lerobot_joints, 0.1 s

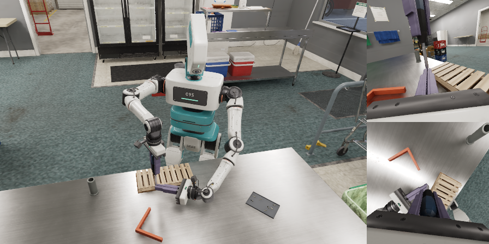R joints 99 8 -95 57 -80 92 89, 569 -50 192, 1 0 -100, -64 -77 0, 30. L joints 55 14 -70 35 -29 68 -110, 570 -40 69, 0 -99 -13, -100 0 0, 1. Torso joints 324. Base. Camera 1360 302 1035, -80 -22 -55, -28 96 3
{"right_j1.pos": 99.5, "right_j2.pos": 7.9, "right_j3.pos": -95.2, "right_j4.pos": 57.1, "right_j5.pos": -80.0, "right_j6.pos": 91.8, "right_j7.pos": 89.0, "right_grip.pos": 24, "left_j1.pos": 55.5, "left_j2.pos": 13.7, "left_j3.pos": -69.6, "left_j4.pos": 34.8, "left_j5.pos": -28.6, "left_j6.pos": 68.4, "left_j7.pos": -109.9, "left_grip.pos": 1, "t1.pos": 323.6, "forward.pos": 0.0, "left.pos": 0.0, "turn_left.pos": 0.0}

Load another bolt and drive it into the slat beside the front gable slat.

{"right_j1.pos": 99.4, "right_j2.pos": 8.1, "right_j3.pos": -95.2, "right_j4.pos": 57.6, "right_j5.pos": -80.0, "right_j6.pos": 91.7, "right_j7.pos": 89.3, "right_grip.pos": 0, "left_j1.pos": 55.4, "left_j2.pos": 13.7, "left_j3.pos": -69.4, "left_j4.pos": 34.9, "left_j5.pos": -28.2, "left_j6.pos": 68.6, "left_j7.pos": -110.0, "left_grip.pos": 0, "t1.pos": 323.7, "forward.pos": 0.0, "left.pos": 0.1, "turn_left.pos": 0.0}
